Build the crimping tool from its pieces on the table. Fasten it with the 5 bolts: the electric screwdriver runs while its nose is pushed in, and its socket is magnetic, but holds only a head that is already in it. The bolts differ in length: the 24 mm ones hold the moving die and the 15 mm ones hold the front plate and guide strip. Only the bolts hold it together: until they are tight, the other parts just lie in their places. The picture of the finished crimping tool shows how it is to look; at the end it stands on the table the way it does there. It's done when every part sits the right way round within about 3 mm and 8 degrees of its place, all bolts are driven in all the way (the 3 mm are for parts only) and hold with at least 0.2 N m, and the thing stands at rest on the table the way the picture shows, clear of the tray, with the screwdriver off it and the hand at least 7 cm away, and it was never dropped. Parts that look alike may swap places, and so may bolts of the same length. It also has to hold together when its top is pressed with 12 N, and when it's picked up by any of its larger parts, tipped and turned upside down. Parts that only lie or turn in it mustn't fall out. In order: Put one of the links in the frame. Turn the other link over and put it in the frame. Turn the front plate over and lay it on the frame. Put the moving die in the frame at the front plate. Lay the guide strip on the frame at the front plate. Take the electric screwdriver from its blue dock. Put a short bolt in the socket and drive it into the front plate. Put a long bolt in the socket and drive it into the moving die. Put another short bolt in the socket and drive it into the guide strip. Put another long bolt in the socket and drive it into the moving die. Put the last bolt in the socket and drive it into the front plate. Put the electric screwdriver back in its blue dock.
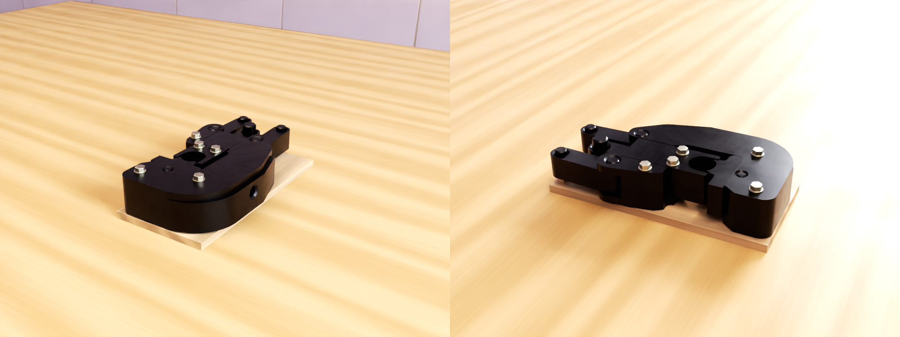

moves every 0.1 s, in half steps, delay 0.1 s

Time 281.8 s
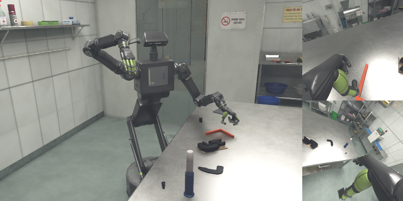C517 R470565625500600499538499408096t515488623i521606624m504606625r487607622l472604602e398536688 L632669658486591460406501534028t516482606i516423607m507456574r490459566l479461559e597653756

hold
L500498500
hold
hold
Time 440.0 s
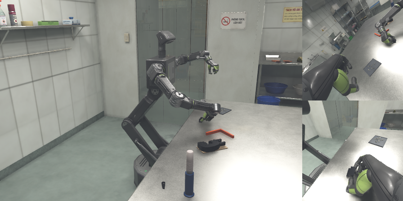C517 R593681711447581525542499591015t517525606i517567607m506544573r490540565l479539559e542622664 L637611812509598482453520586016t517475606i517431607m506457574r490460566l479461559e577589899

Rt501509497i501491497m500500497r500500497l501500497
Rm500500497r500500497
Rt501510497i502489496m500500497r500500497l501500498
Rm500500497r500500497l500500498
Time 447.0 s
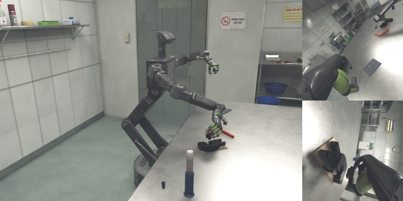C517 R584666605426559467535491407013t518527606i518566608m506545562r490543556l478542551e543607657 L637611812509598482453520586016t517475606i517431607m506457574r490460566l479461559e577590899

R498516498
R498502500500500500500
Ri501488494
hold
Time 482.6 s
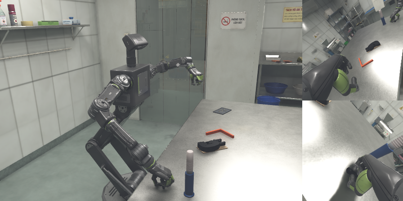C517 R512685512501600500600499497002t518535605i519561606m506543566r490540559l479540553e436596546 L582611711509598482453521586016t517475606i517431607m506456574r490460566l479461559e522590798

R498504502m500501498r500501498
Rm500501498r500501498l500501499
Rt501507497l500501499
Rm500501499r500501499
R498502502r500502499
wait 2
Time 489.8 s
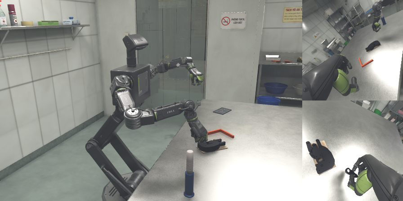C517 R564657578487594530574529440003t518534607i519560607m506545563r490543556l478542551e476611552 L582611711509598482453520586016t517475606i517431607m506456574r490460566l479461559e522590798

R557518580475528510500
R561518579477526509500
R561518579477526509500e604498591
R558518577475526510500
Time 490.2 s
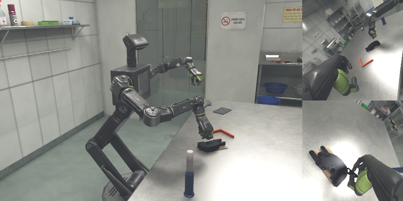C517 R578662597484598515556521420003t518534607i519560607m506545563r490543556l478542551e505614572 L582611711509598482453520586016t517475606i517431607m506456574r490460566l479461559e522590798

R558518575475526510500
R550524569479522509500
R539526557485518505500
R522530536490512502500
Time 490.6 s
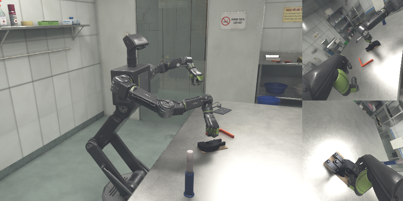C517 R588666610479598504541512410003t518535607i519560607m506545563r490543556l478542551e519613591 L582612711509598482453520586016t517475606i517431607m506456574r490460566l479461559e522590798

R510530516494506499500e516498546
R501522504
R500508500
hold
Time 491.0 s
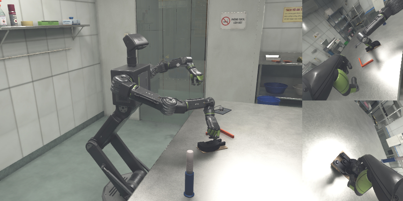C517 R591672614479598501537509408003t518535607i519560607m506545563r490543556l478542551e523613602 L582611711509598482453520586016t517475606i517431607m506456574r490460566l479461559e522589798

hold
hold
hold
hold
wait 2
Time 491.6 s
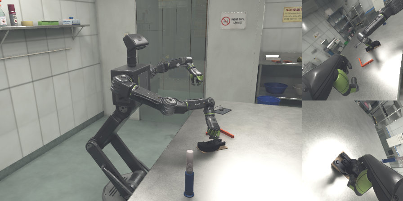C517 R591672614479598501537509408003t518535607i519560607m506545563r490543556l478542551e523613602 L582611711509598482453520586016t517475606i517431607m506456574r490460566l479461559e522590798

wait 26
Rt500508495
hold
hold
hold
hold
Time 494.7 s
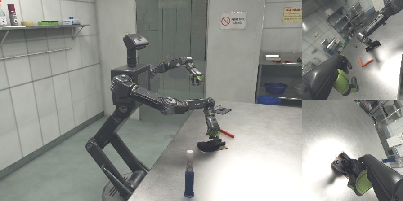C517 R591672614479598501537509408002t518535606i519560607m506545563r490543556l478542551e523613602 L582611711509598482453520586016t517475606i517431607m506456574r490460566l479461559e522590798

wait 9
Rt501508496
hold
hold
hold
hold
hold
hold
R498500498500500502500
R497504497500502502500e506492507
hold
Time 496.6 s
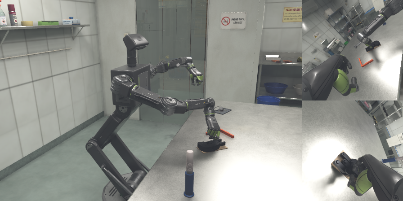C517 R591673614478598501537509408002t518535606i519560607m506545563r490543556l478542551e523613603 L582611711509598482453520586016t517475606i517431607m506456574r490460566l479461559e522590798

hold
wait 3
Rt500508496
hold
hold
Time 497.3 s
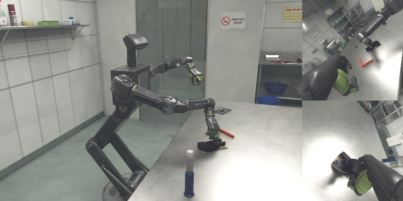C517 R591673613478598501536509407002t518535606i519560607m506545563r490543556l478542551e523612603 L582611711509598482453520586016t517475606i517431607m506456574r490460566l479461559e522590798

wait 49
R496498501
R496500501e505492503
R498502498
R500500498
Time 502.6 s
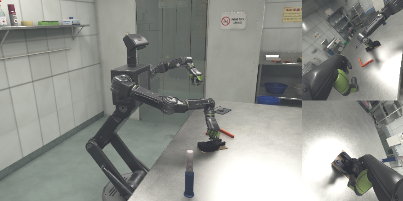C517 R591673614478598501537509407002t518535606i519560607m506545563r490543556l478542551e524611603 L582611711509598482453521586016t517475606i517431607m506456574r490460566l479461559e522589798

R498504500
hold
R496502501
R496502501
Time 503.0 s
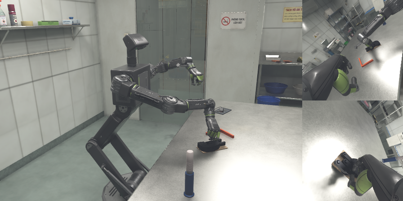C517 R591674614478598501536509407002t518535606i519560607m506545563r490543556l478542551e524611603 L582611711509598482453520586016t517475606i517431607m506456574r490460566l479461559e522589798

hold
hold
hold
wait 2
R498500500
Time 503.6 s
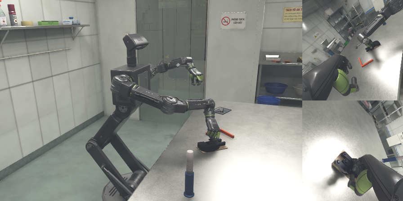C517 R591674614478598501536509407002t518535606i519560607m506545563r490543556l478542551e524611603 L582611711509598482453521586016t517475606i517431607m506456574r490460566l479461559e522589798

hold
hold
hold
hold
hold
hold
hold
hold
hold
hold
hold
hold
hold
hold
hold
hold
hold
Rt501508496
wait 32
Rt502508496
Rt501505497i500495498
